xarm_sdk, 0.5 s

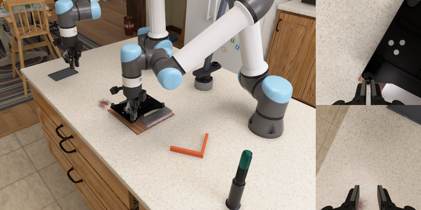R 559 -371 171, 0 0 -100, -87 -50 0, 30. L 518 61 89, 0 -1 -100, -87 -50 0, 6. Camera 1036 817 761, -54 -62 -57, -76 65 1
right.set_servo_cartesian([558.5, -371.2, 171.3, 179.8, -0.1, -60.2])
right.set_gripper_position(298)
left.set_servo_cartesian([517.8, 60.5, 88.7, 179.9, -0.3, -59.9])
left.set_gripper_position(60)

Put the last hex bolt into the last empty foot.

right.set_servo_cartesian([558.7, -371.2, 171.3, 179.8, -0.1, -60.2])
left.set_servo_cartesian([517.8, 60.5, 89.7, 179.9, -0.3, -59.9])
left.set_gripper_position(209)
